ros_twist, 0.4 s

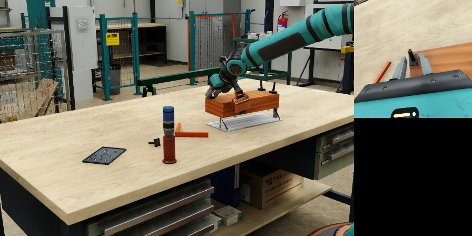R 750 138 135, 73 -1 -68, -2 -100 0, 33. Camera -587 1229 505, 80 -54 -26, -57 -82 -2

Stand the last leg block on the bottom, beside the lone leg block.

twist: {linear: {x: -0.032, y: 0.008, z: 0.060}, angular: {x: 0.00, y: 0.00, z: 0.00}}
gripper: {position: 0.033}
